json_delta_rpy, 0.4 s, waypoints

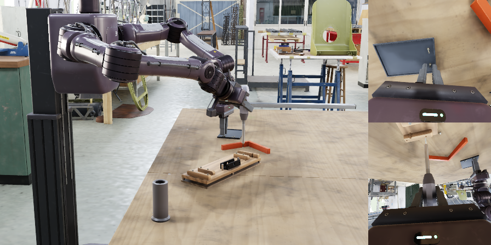R 608 -47 953, 54 64 -54, -76 65 0, 29. L 528 277 785, 0 0 -100, -36 -93 0, 13. Base. Camera 560 -1653 1265, -10 97 -22, 99 10 0

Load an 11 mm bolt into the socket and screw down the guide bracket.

{"right": {"position": {"x": 1.2, "y": 0.1, "z": -1.4}, "grip": 0.00}, "left": {"position": {"x": 1.5, "y": -0.9, "z": -4.4}, "rotation": {"roll": 0.0, "pitch": 0.1, "yaw": 4.5}}}
